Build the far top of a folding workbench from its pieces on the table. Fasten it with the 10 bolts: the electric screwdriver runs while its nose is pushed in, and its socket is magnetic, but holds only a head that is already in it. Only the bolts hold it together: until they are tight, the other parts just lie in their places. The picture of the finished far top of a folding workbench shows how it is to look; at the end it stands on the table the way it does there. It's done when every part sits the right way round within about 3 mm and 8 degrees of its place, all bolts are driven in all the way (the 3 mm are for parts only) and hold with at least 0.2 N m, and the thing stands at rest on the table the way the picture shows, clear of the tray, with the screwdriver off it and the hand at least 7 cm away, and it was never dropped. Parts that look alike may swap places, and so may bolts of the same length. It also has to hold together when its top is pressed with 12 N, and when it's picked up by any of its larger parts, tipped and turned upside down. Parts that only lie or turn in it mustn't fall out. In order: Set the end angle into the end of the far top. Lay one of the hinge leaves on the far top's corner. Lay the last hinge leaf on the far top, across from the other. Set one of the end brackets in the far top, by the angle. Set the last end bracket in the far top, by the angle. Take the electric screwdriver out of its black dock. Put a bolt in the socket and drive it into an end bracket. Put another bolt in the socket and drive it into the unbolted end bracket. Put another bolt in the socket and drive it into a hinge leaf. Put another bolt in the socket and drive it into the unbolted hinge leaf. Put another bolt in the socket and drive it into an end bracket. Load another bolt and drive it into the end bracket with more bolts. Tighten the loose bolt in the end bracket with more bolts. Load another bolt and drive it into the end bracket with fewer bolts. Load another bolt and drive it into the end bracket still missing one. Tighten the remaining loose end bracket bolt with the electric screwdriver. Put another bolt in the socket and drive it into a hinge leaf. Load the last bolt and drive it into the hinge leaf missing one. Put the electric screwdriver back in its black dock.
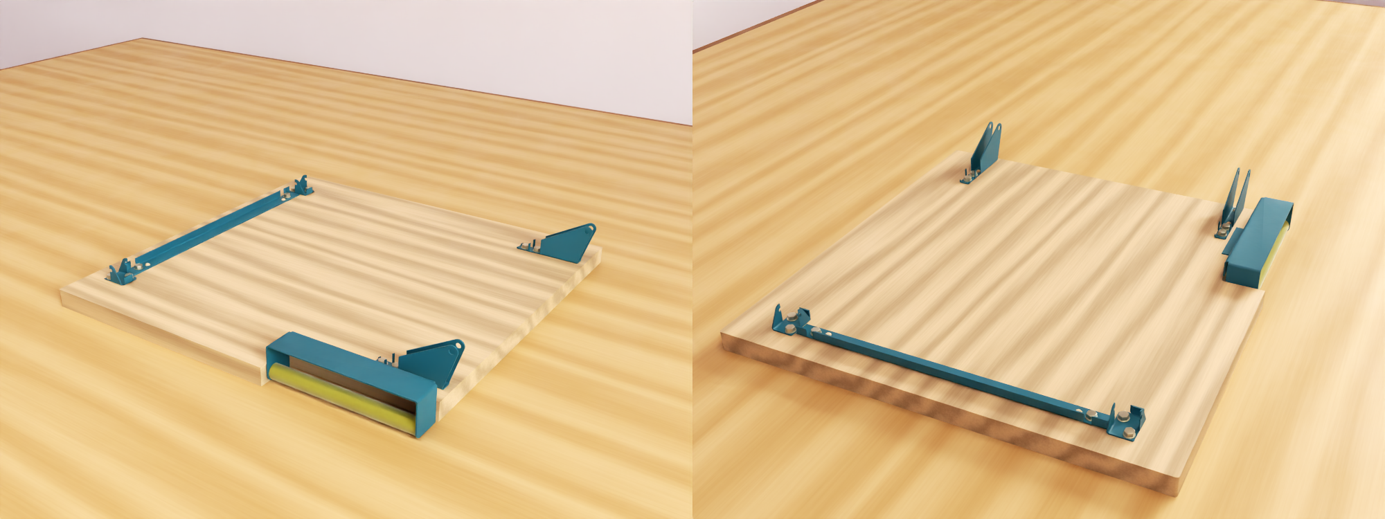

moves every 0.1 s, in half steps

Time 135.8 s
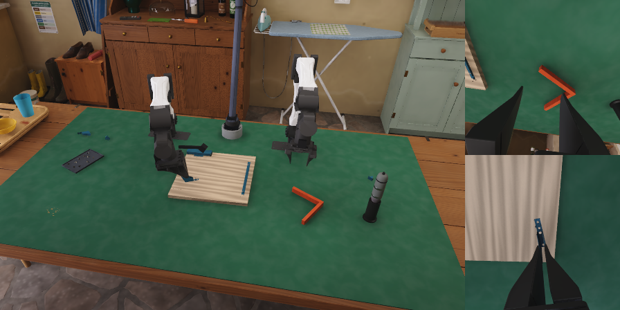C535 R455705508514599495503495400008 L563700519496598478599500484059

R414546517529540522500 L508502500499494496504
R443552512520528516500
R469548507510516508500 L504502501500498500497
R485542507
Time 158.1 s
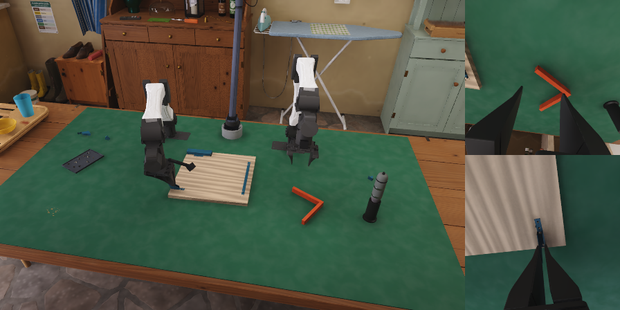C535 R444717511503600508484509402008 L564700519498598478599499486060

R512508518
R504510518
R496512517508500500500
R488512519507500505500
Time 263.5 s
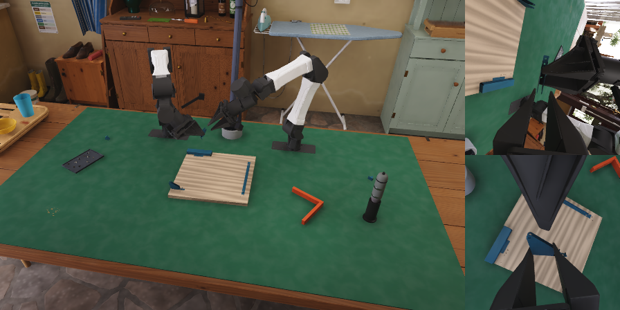C535 R471681547555583497543468416032 L477679548417556499444417496021

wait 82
L497502495
L491506486500498500500
L481514486
L473518488
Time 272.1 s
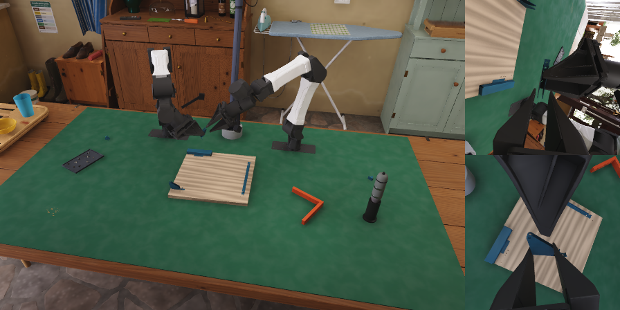C535 R471681547555583497543468416032 L475681546417556498444417496021

L470516492
L470514494
L475510497
L481506498
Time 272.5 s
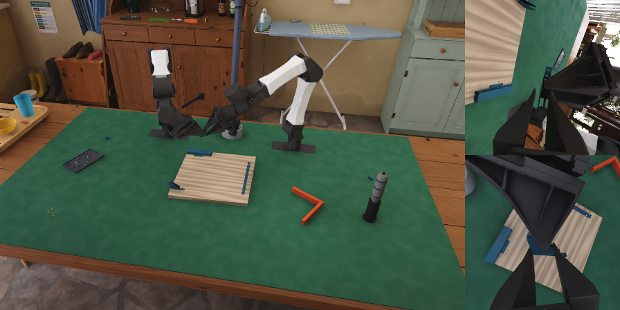C535 R471681547555583497543468416032 L471684545417556498444417495021

L487502499
hold
hold
L496496499498500500485
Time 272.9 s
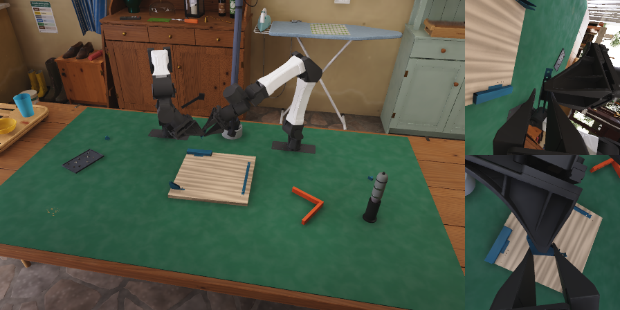C535 R471681547555583497543468416032 L471684545417556498444417495019

hold
hold
hold
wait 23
R500498502500500498514
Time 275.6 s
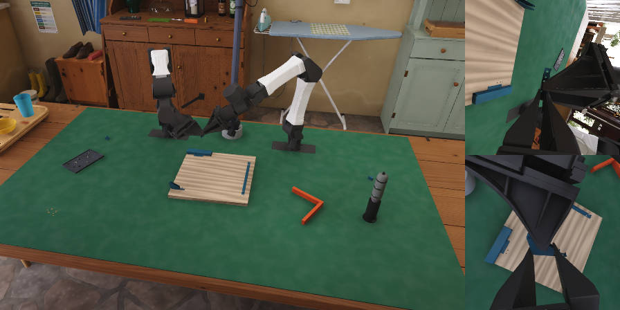C535 R471681547555583497543468416033 L470684545417556498444417496008

R500498500500500500509 L498500500
R500498500
hold
R496492499
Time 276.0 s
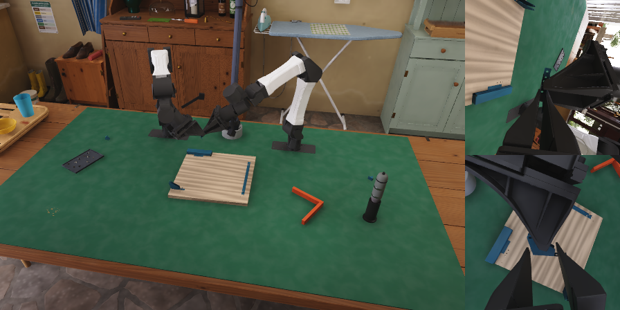C535 R470681547555583497543468416041 L470684545417556498444417496008

R487480497
R478470495
R474464495500502500500
R472470496496500501504 L494502499503498497500
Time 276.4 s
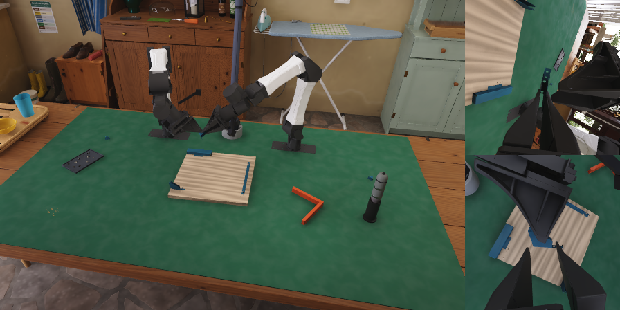C535 R467676547555583496543468416043 L470684545417556498444417496008

R469488497491496506500 L485506497513494493500
R453508492480488513500 L471512496528486486500
R432522488466480522500 L454518498544474476500
R413532484457474528503 L445526502557464469500
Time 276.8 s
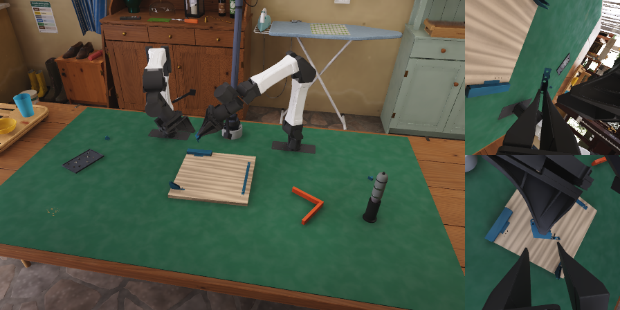C535 R458678545548587489552461424048 L465687545424565501437426475008

R397540486456470534500 L442536509564456464500
R389544488460468540503 L446544516564452457500
R388544492464468543500 L453550527562448454500
R387542496469468544503 L459552536557446453500
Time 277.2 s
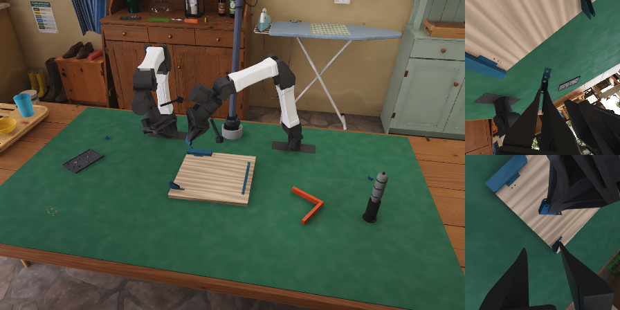C535 R439685543531592476574461446054 L456693548440580508436459434008

R383542499475468544500 L467556544553442452500
R382540503481468545500 L476560550548440449500
R383540507488468546500 L485562554543438445500
R386538513491468545505 L494564559537438447500
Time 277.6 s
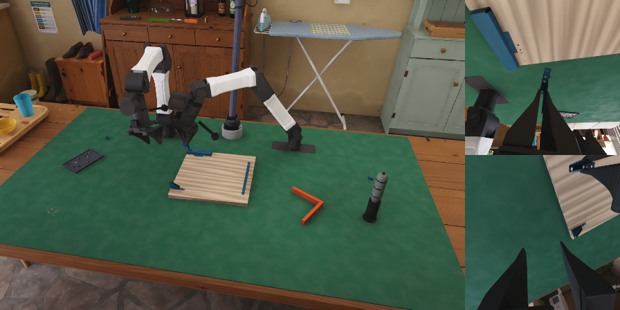C535 R419693544511595470591478466059 L452703556463592515459498409008

R391536516497470542500 L503564559530442450500
R403530517502474536500 L509562551524452458500
R425522514502482528500 L506558536514468472500
R451514511502488518500 L502550520507482484500
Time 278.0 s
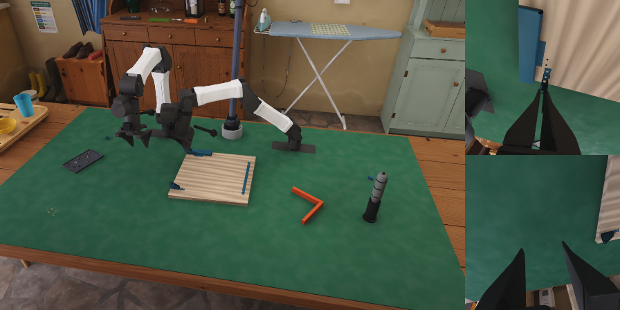C535 R404697546496595470598498479059 L453714564479596520486517402008

L500538510
R489504505501498504504 L499528504
hold
R497502503500500502497
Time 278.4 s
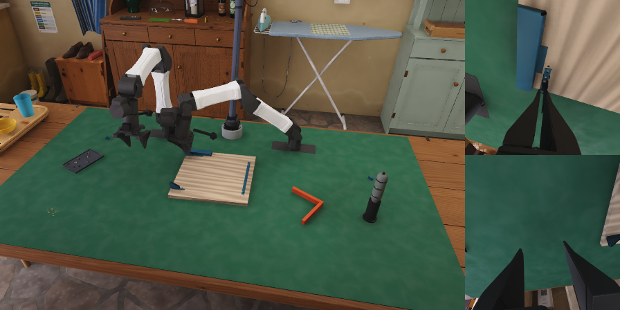C535 R402698547494596471598500481062 L453717564480596520488518402008

R498500500 L501504504
hold
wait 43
L500502498
L500502492502500502500
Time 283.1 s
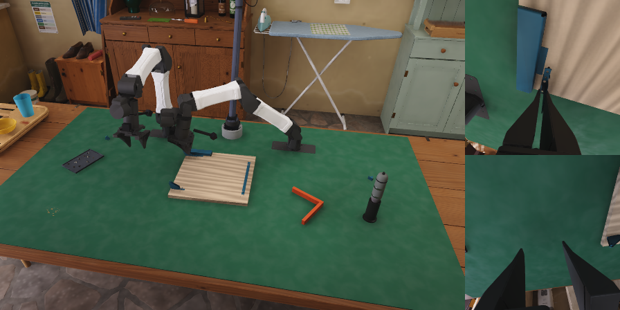C535 R402698547494596471598500481060 L453718564481596520488518402008

L499504494503500503500
L501506494
L501508496
L502506498500500500500
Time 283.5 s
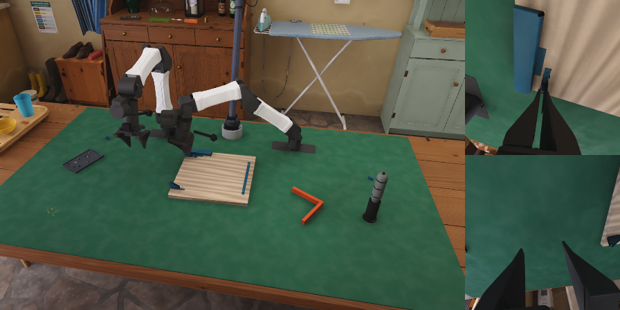C535 R402698547494596471598500481060 L453719563479596521488519403008

L503508503502500498500
L503510512503500497500
L503510514
L501510516503500497500
L498514517
L494516518504502499500
L499514515503500497500
L506512509
L513514512501500494500
L518516515496500491500
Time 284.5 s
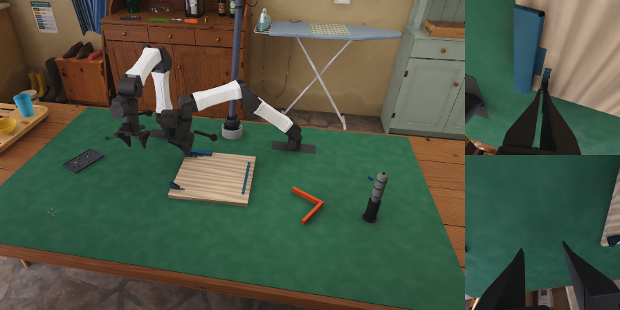C535 R402698547494596471598500481060 L453719564479596521488518402008

L518516515492500492500
L516516515488500492500
L509516514487502497500
L503516516485502499500
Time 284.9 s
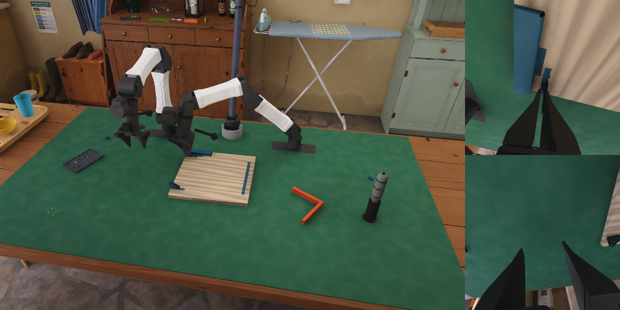C535 R402698547494596471598500481060 L453719564478597512488510401008

R498500500 L503516512487500499500
L503518505489500498500
L505518503493500497500
L507518505
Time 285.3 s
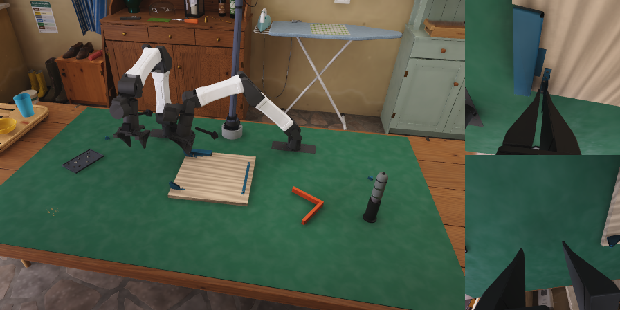C535 R402698547494596471598500481060 L453719564477597504487501401008

hold
L507518505
L507518505503498493500
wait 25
L505514505501500496500
L502502502502500498500
L500494498502500500500
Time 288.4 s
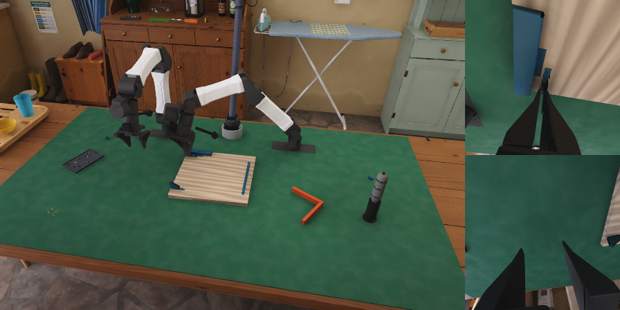C535 R402698547494596471598500481060 L453719564477597503488501401008

L500496498506500499500
L499500496512500497500
L501502494521500495500
L501498494525500494500
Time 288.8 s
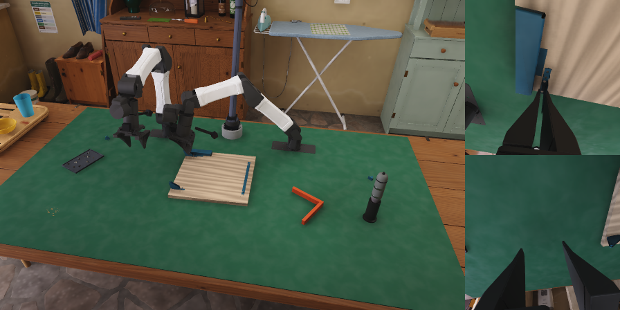C535 R402698547494596471598500481060 L454719564479597510488507401008

L501496494524498497500
L502498498518500498500
hold
hold
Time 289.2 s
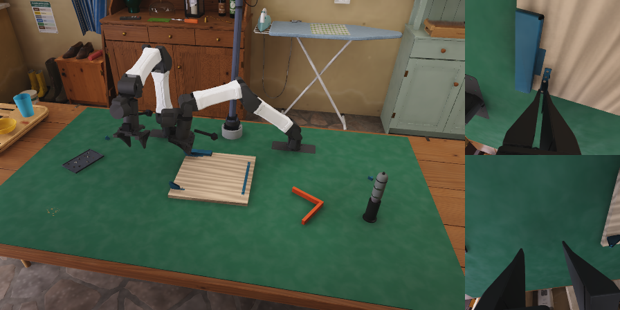C535 R402698547494596471598500481060 L454718563480596521488519402008

L498502498
hold
hold
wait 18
L500502500500498500500
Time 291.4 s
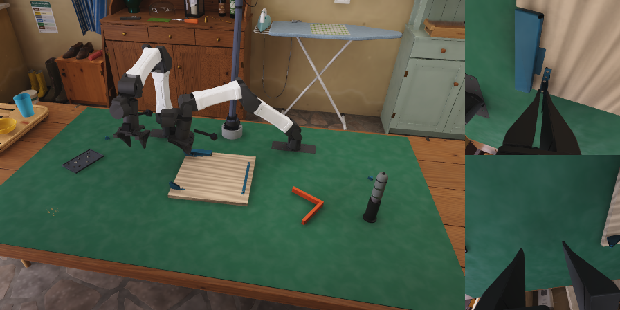C535 R402698547494596471598500481060 L454718563480596521488519402008

L500504500
L500508498
L502508500
L502506498
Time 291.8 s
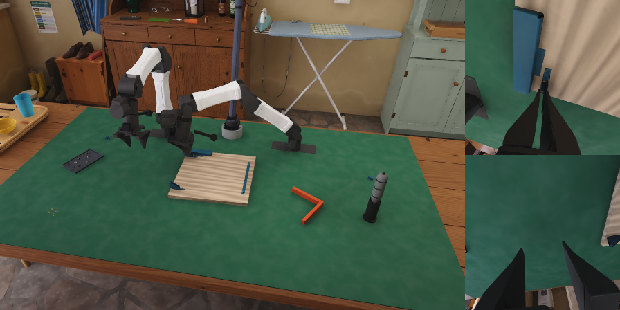C535 R402698547494596471598500481060 L454719563480596521489519402008

L503508503502500500500
L503508514503502497500
L503510514
L501510516
L498512517504502499500
L494514518
L497514515
L505512511505500497500
L511512512503500493500
L518514515498500492500
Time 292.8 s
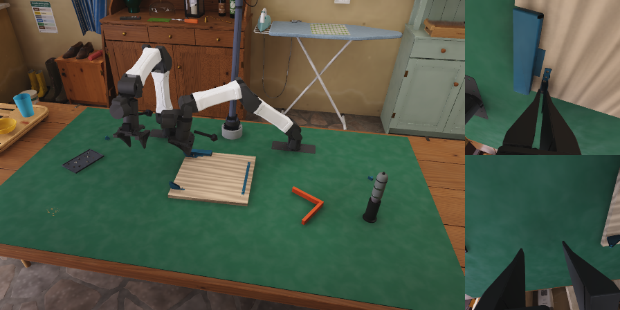C535 R402698547494596471598500481060 L454719564480596521488519402008

L518516517492502493500
L516516517489502494500
L508516517487502497500
L501516516485500499500
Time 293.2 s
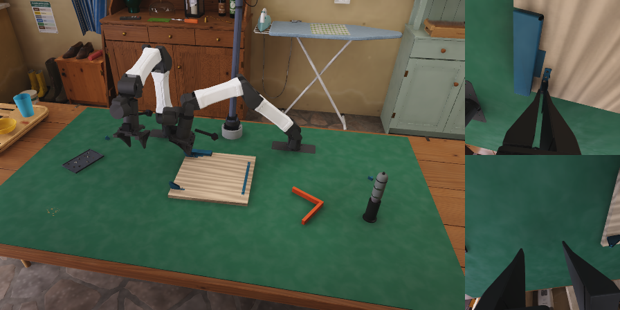C535 R402698547494596471598500481060 L454719564478597513488510401008

L499516513485500499500
L501516506489500498500
L503518503493502497500
hold
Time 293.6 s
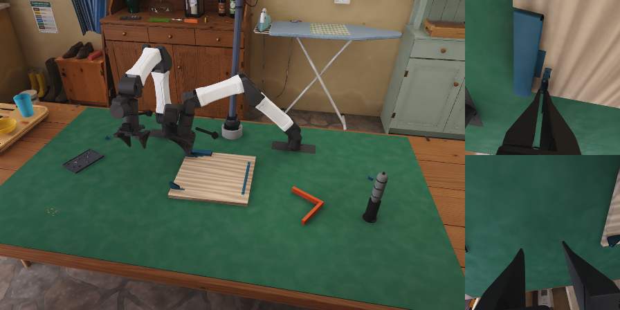C535 R402698547494596471598500481060 L454719564478597505488502401008

L505518505499500496500
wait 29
L503514505
L500504502500500498500
L498494498502500500500
L497494497506500499500
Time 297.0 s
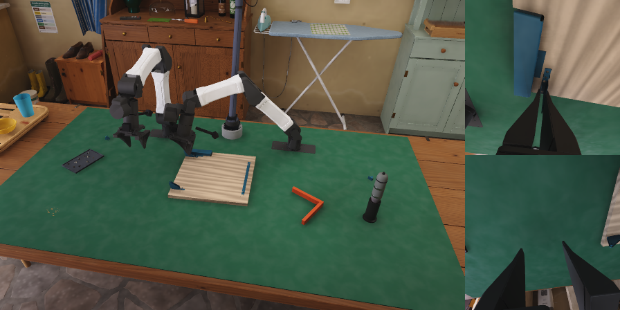C535 R402698547494596471598500481060 L454719564478597504488501401008

L497496497510500500500
L499498494518500498500
L498496492524500497500
L496496493522500497500
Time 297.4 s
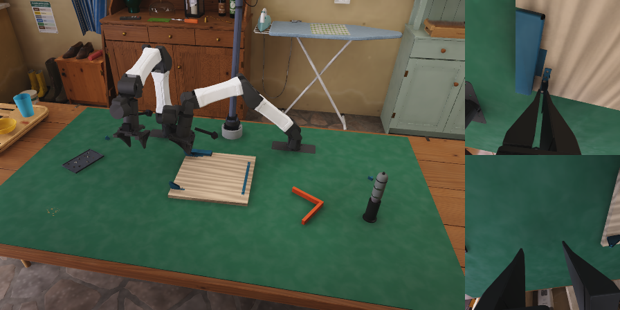C535 R402698547494596471598500481060 L454718564479597513488511401008

L499498496518500498500
hold
hold
hold
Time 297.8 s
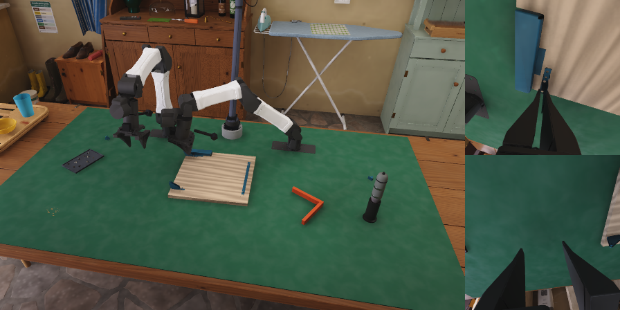C535 R402698547494596471598500481060 L454718563480596520488518402008

L498502498502500500500
hold
hold
hold
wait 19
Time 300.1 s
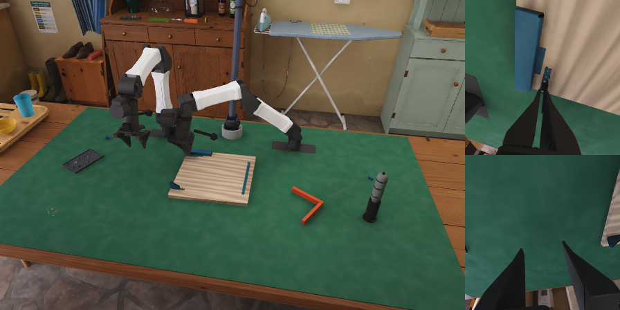C535 R402698547494596471598500481060 L454718563480596521488519402008

L502504498500500502500
L502506498
L502508500
L502504500
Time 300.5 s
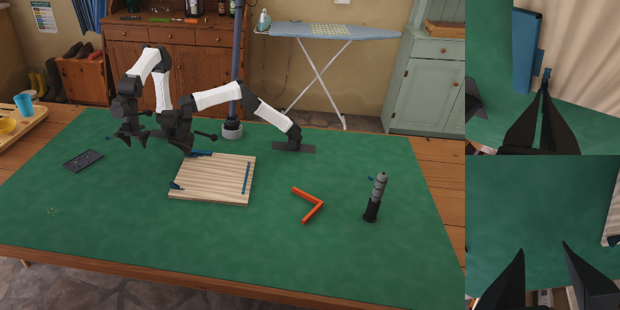C535 R402698547494596471598500481060 L454719563480596520488518402008

L502504502
L504506509502502498500
L505508515503502497500
L504508518505502497500
L502510520
L498512519
L494514520506502499500
L501512514505500497500
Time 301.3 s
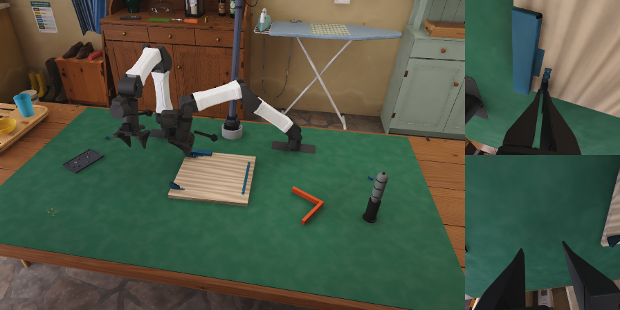C535 R402698547494596471598500481060 L454719564480596521488518402008

L508510510505500495500
L515512513501500494500
L518514518496500493500
L518514518490500492500
L514516519489502494500
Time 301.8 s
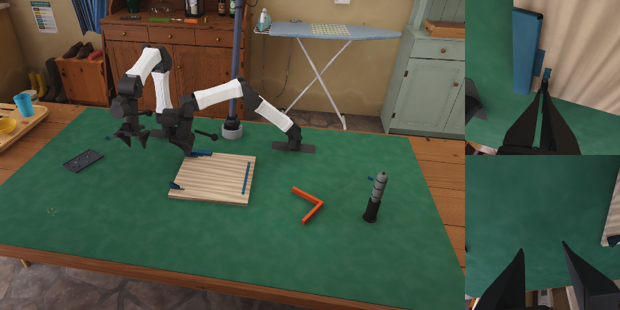C535 R402698547494596471598500481060 L454719564479596516488514402008

L508516519487502497500
L501516516485500499500
L501516512489500498500
L502516508491500498500
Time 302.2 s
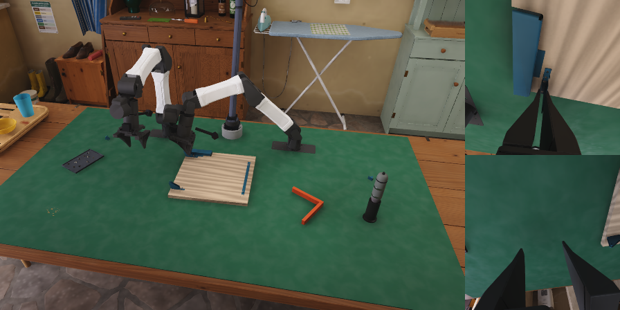C535 R402698547494596471598500481060 L454719564477597506488503401008

L503516505497500497500
L506516507
L506516507501500496500
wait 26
L506514507
L503504503502500498500
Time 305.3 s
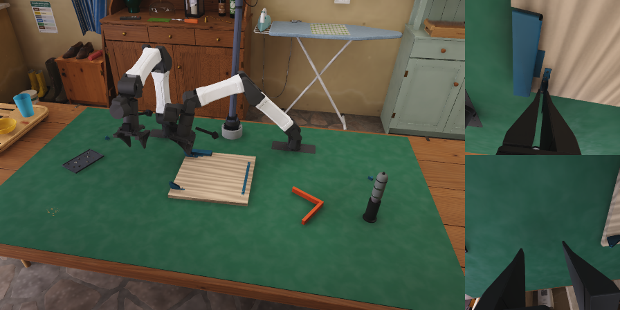C535 R402698547494596471598500481060 L454719564477597504488501401008

L498494500502500500500
L498494498504500499500
L497496497510500500500
L499498496518500498500
